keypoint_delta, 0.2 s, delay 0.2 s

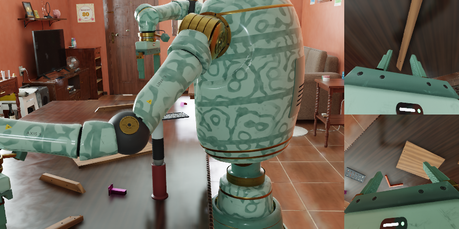R -91 189 1341, 1 100 -1, -42 -1 -91, 110. L -384 406 655, 0 100 -1, 76 0 -65, 49. Base. Camera 483, -1 26 97, 100 3 0

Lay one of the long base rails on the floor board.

R500500500499500500501500500 L500504499506499496495499505 B500500500
